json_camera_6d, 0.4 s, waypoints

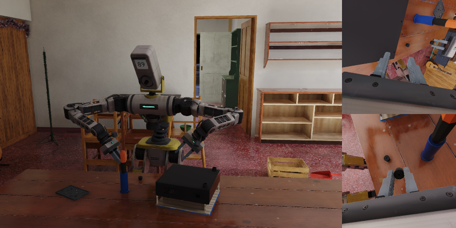R -276 255 1586, 60 80 0, -30 23 -92, 22. L 50 206 1480, -63 70 33, -72 -69 10, 40. Base. Camera 702, -1 -98 -21
{"right": {"position": [-0.276, 0.255, 1.586], "rotation": [0.741, -0.553, -0.381, -0.302, 0.231, -0.925], "gripper": 0.022}, "left": {"position": [0.050, 0.206, 1.480], "rotation": [-0.296, 0.170, -0.940, -0.717, -0.690, 0.101], "gripper": 0.040}, "base": [0.000, 0.000, 0.000]}

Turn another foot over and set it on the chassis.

{"right": {"position": [-0.265, 0.184, 1.558], "rotation": [0.305, -0.903, -0.304, -0.269, 0.224, -0.937], "gripper": 0.017}, "left": {"position": [-0.055, 0.181, 1.498], "rotation": [-0.272, 0.181, -0.945, -0.375, -0.925, -0.069], "gripper": 0.040}, "base": [0.000, 0.000, 0.000]}
